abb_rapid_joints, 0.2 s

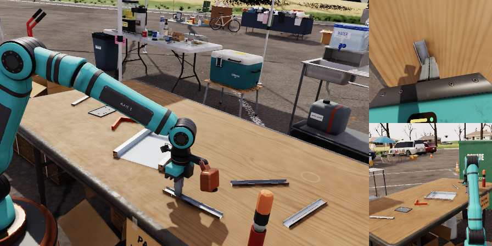R joints 56 19 95 0 65 26, 484 -629 13, -1 -1 -100, 99 14 -1, 0. Base. Camera -195 -1197 659, 70 59 -40, 66 -74 8
MoveAbsJ [56.0,19.2,95.3,-0.2,65.1,26.4], vmax, fine, tool0;
g_MoveTo 0.1;
Set_base [0.0,0.0,0.0];

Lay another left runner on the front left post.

MoveAbsJ [56.0,18.9,94.7,0.0,66.0,26.2], vmax, fine, tool0;
g_MoveTo 0.3;
